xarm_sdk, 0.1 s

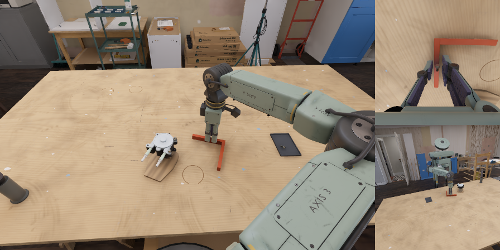R 726 -116 41, -1 -1 -100, -96 29 0, 21. Base. Camera 239 -3 555, 73 -3 -68, -4 -100 0
arm.set_servo_cartesian([725.7, -115.6, 41.5, 179.8, -0.7, -107.1])
arm.set_gripper_position(148)
base.move(0.0, 0.0, 0.0)

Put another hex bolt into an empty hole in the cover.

arm.set_servo_cartesian([725.6, -116.6, 40.4, 180.0, 8.1, -107.5])
